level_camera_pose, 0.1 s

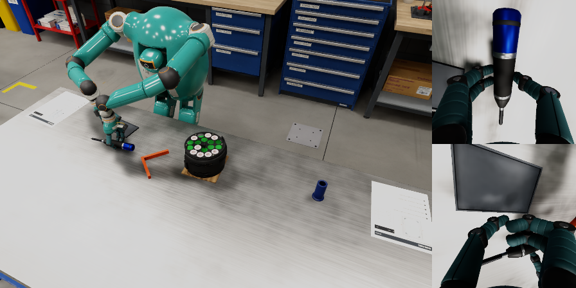R -525 968 1195, 31 94 -10, 90 -33 -29, 0, tips 0 0 145, 12 11 108, -12 11 109. L -483 973 1081, 0 100 0, -30 0 -95, 28, tips 0 22 145, 12 -23 146, -12 -23 146. Base. Camera 1007, 0 67 74, 100 1 0
R369742549531594490590467471000t500500500i500500500m500500500 L379743520500600500470500405028t500500500i500500500m500500500 B500500500

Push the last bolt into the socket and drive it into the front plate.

Ri500501500 L384735520501600507482507402014t500476490i500521493m500521492
